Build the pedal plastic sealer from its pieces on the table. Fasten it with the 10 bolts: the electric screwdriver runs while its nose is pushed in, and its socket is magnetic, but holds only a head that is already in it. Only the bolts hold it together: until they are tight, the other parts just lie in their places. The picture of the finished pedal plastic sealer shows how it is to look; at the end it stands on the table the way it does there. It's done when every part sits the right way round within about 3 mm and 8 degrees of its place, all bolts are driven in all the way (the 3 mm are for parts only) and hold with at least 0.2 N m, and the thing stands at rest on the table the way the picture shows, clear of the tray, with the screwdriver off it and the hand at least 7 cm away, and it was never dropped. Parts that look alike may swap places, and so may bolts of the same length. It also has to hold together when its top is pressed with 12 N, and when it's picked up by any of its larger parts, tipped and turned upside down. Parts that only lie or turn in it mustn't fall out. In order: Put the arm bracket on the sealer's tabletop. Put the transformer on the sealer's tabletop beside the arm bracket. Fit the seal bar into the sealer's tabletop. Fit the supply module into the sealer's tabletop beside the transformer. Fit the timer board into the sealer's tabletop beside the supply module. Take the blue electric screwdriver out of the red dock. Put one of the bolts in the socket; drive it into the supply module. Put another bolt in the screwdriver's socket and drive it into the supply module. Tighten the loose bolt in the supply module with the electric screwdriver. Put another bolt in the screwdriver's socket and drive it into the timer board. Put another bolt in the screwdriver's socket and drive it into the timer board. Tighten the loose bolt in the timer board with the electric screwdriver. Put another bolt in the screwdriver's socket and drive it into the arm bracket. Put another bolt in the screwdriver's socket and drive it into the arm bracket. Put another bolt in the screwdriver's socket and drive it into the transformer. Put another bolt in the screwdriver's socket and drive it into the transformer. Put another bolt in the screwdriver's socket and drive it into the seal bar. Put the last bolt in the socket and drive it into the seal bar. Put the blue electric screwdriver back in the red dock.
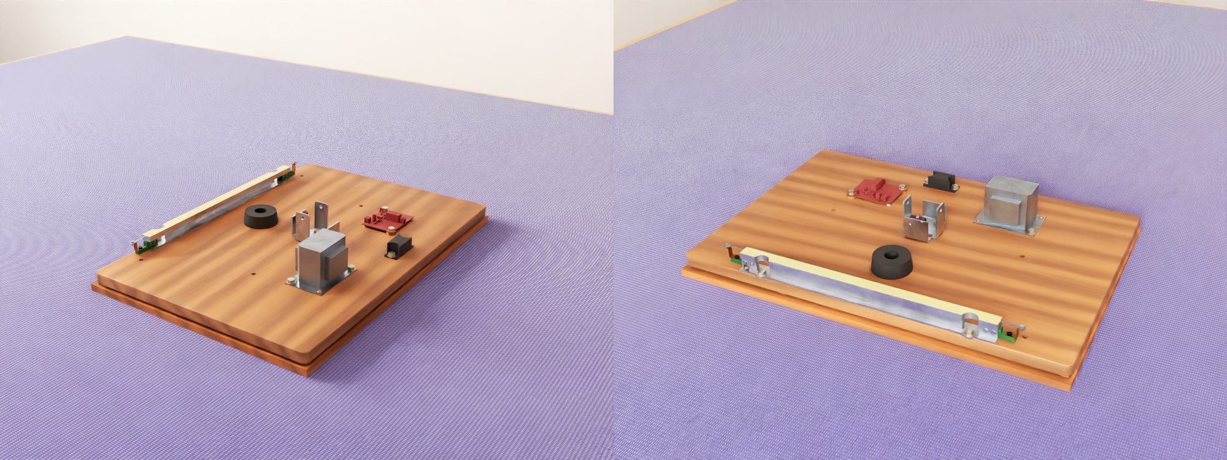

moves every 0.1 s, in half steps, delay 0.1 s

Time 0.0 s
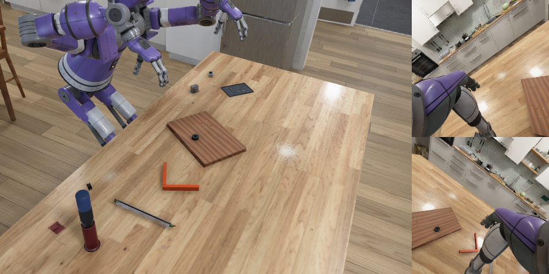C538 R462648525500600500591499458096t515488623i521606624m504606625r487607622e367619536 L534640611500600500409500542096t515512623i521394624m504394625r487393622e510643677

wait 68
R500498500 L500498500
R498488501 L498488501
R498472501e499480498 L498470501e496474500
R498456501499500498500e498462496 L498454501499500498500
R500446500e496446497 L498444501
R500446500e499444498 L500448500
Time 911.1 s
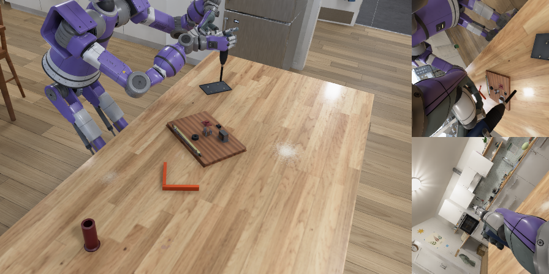C538 R541649635570492571571497430000t566595580i522542581m505540579r489537576e443682568 L518659638552543426583454532000t518460606i519447607m506455563r490457555e476676712

L470476495498514483500
L478482496498510487500i501504498
L483488497500506491500
hold
L497498499500502500500
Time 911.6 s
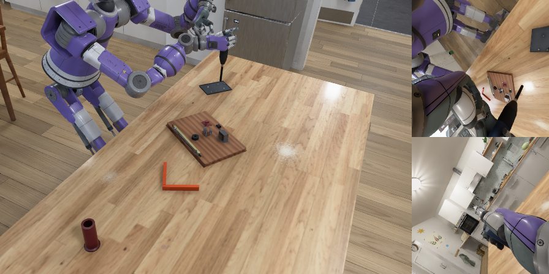C538 R541649635570492571571497430000t566595580i522542581m505540579r489537576e444682568 L513655637551537422580446526000t518460606i520447608m506455563r490457555e476676712

hold
hold
hold
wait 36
Li500504497
hold
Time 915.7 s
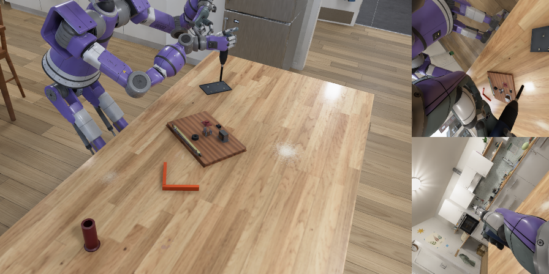C538 R541649635570492571571497430000t566595580i522542581m505540579r489537576e444682568 L513655637550537422580447526000t518460606i519447608m506455563r490457555e476676712

hold
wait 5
L500504500498498501500
L498510501496498502500
L499522503493496504500
L499532503489496505500
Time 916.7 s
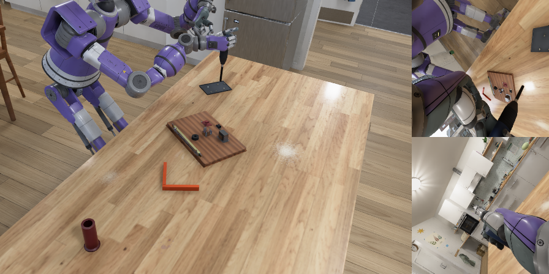C538 R541649635570492571571497430000t566595580i522542581m505540579r489537576e444682568 L513656637550536422581448527000t518460606i519447607m506455563r490457555e474678712

L499542503488496506500
L499542503486494507500
L498544501486494507500
L498542501486494507500
L498542501486494507500
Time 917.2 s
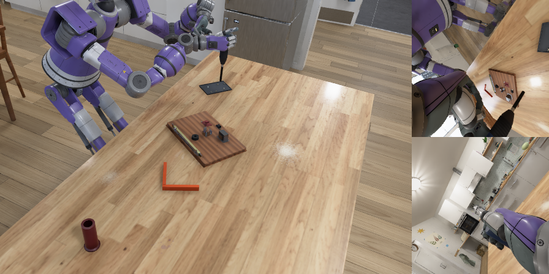C538 R541649635570492571571497430000t566595580i522542581m505540579r489537576e444682568 L513666637552530420582457537000t518460606i519447607m506455563r490457555e464689713

L497544499486494507500
L498544496486494507500
L499542494486494507500
L501542488484494508500
L502542481484492508500
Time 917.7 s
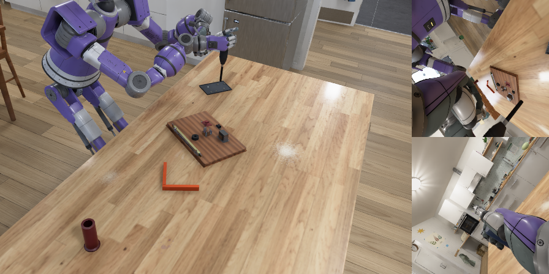C538 R541649635570492571571497430000t566595580i522542581m505540579r489537576e444682568 L513677636554523419583468546000t518460606i519447607m506455563r490457555e454699710

L503540471484492508500
L505540461482494509500
L507536456483494511500
L508532453484492508500
L507528452486492507500
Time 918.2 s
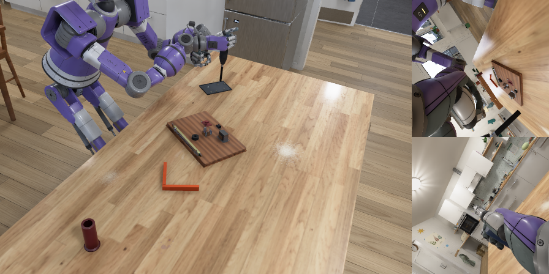C538 R541649635570492571571497430000t566595580i522542581m505540579r489537576e444682568 L514687627558516420582483555000t518460606i519447607m506455563r490457555e447707701

L507528452486494507500
L508526453486494507500
L508524453486494507500
L509522455488494506500
L511522456489496505500
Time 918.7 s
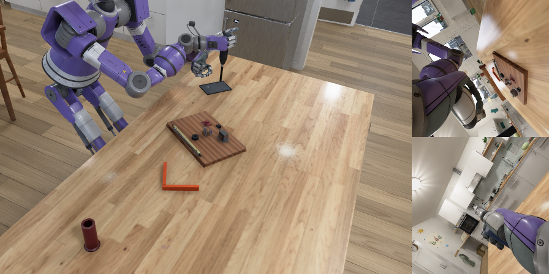C538 R541649635570492571571497430000t566595580i522542581m505540579r489537576e444682568 L517694615561509422579495561000t518460606i519447607m506455563r490457555e444712690

L515522459491496505500
L518520461493498504500
L522514464496498502500
L527512461
L530510462
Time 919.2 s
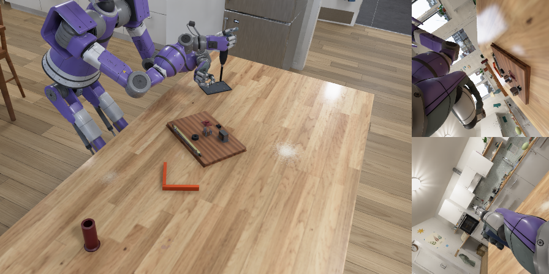C538 R541649635570492571571497430000t566595580i522542581m505540579r489537576e444682568 L521699605563506423578502563000t518460606i519447607m506455563r490457555e447713681

L531512464
L525510469
L519506477
L511502486
hold
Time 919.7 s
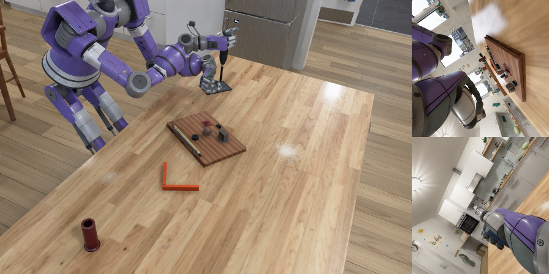C538 R541649635570492571571497430000t566595580i522542581m505540579r489537576e444682568 L528701597563506423578502563000t518460606i519447607m506455563r490457555e452711676

hold
L500500500
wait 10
L500500500498500501500
hold
hold
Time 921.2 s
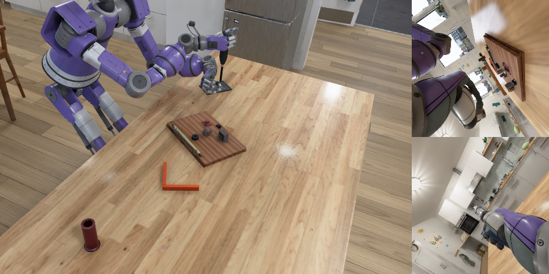C538 R541649635570492571571497430000t566595580i522542581m505540579r489537576e444682568 L528701596563506423577502563000t518460606i519447607m506455563r490457555e452711675

hold
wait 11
L496502505
L489506514503502501500t500498499
L478512527504504503500
L468518539504506503500
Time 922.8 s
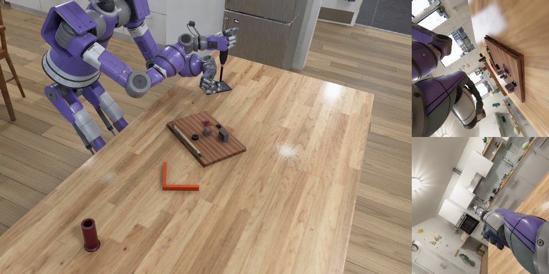C538 R541649635570492571571497430000t566595580i522542581m505540579r489537576e444682568 L526702599562508422578502562000t518460606i519447607m506455563r490457555e450711678

L466520544504506503500
L474518542504508503500
L487516540505508504500
L501510538504506503500
L513508534505506502500
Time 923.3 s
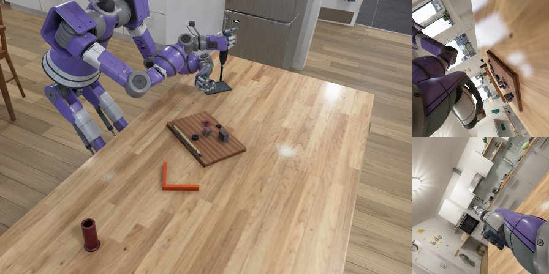C538 R541649635570492571571497430000t566595580i522542581m505540579r489537576e444682568 L521707610557512419582502558000t518460606i519447607m506455563r490457555e447712686

L523504531504506503500
L526504529504506503500
L528502528504506503500
L529502530506506504500
L528502528
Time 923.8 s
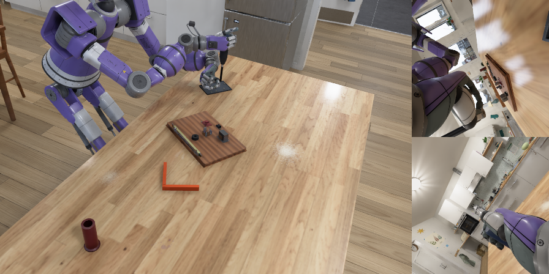C538 R541649635570492571571497430000t566595580i522542581m505540579r489537576e444682568 L527708618552516416585502553000t518460606i519447607m506455563r490457555e455707689

L526500525504504503500
L522498520504504503500
L517494516
L509490509
L501486502
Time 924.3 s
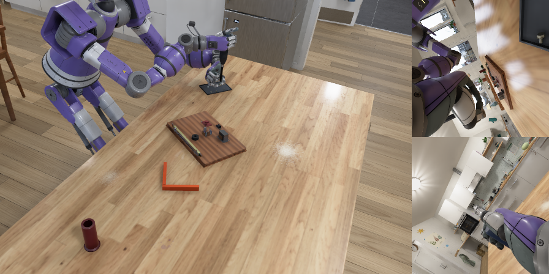C538 R541649635570492571571497430000t566595580i522542581m505540579r489537576e444682568 L532707622550519415586502551000t518460606i519447607m506455563r490457555e460704690

L499488498
L500492500
L500496500500502500500
hold
hold
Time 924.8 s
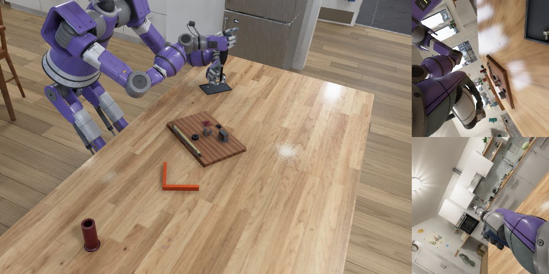C538 R541649635570492571571497430000t566595580i522542581m505540579r489537576e444682568 L532705622549519415586502551000t518460606i519447607m506455563r490457555e461703690

hold
hold
hold
hold
hold
hold
Li501505497
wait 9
L500498500
L500494500
hold
L501494502
hold
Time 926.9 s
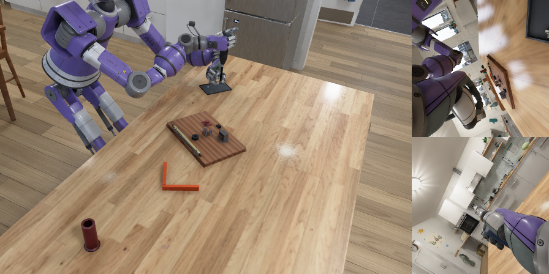C538 R541649635570492571571497430000t566595580i522542581m505540579r489537576e444682568 L532705622549519415586502551000t518460606i519447607m506455563r490457555e461703690

L502498504
hold
L501498502
hold
L498498501
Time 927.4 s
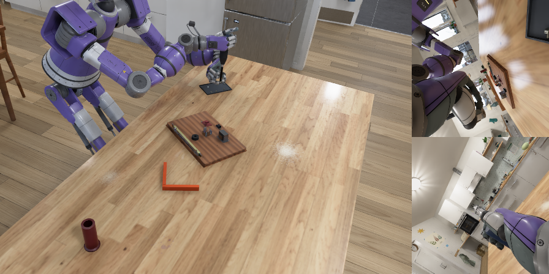C538 R541649635570492571571497430000t566595580i522542581m505540579r489537576e444682568 L533704623549519415586502551000t518460606i519447607m506455563r490457555e462703690

hold
L497500499
hold
L497498499
L497498499
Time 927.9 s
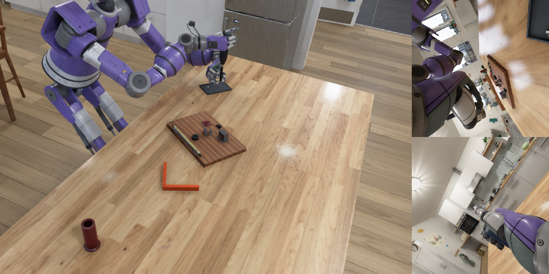C538 R541649635570492571571497430000t566595580i522542581m505540579r489537576e444682568 L532704623549519415586502551000t518460606i519447607m506455563r490457555e461703691

L499500498
L501500497t499497499
L501498497
hold
L502498499
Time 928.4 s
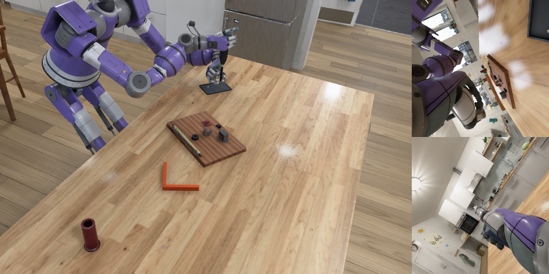C538 R541649635570492571571497430000t566595580i522542581m505540579r489537576e444682568 L532704622549519415586502551000t517460606i519447607m506455563r490457555e461703690

hold
L501498502
hold
hold
L499498503
